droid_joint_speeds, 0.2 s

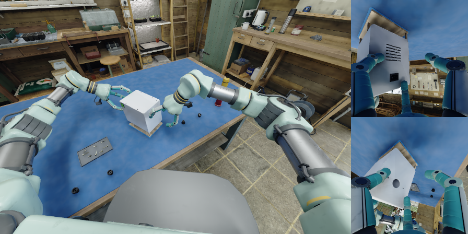R joints 79 15 -78 94 -118 79 56, 502 110 141, 5 54 -84, -100 4 -3, 86, tips 0 -54 147, 39 23 147, -50 20 147. L joints 65 50 -54 55 -90 91 17, 632 340 134, 29 -74 -61, 72 59 -36, 96, tips 0 46 147, 49 -41 146, -42 -41 146. Torso joints 299. Base. Head 5 47. Camera 107 10 573, 68 6 -73, 9 -100 0

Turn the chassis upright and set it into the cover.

[0.38, -0.01, 0.16, -0.03, 0.25, 0.29, -0.04, 0.46, 0.000, 0.006, 0.000, 0.000, 0.000, 0.000, 0.009, 0.001, 0.002, 0.37, 0.05, -0.09, 0.01, -0.09, 0.27, 0.12, 0.33, 0.000, 0.000, 0.000, -0.020, 0.025, 0.006, 0.004, 0.021, 0.003, 0.000, 0.000, 0.000, 0.00, 0.00, 0.00]
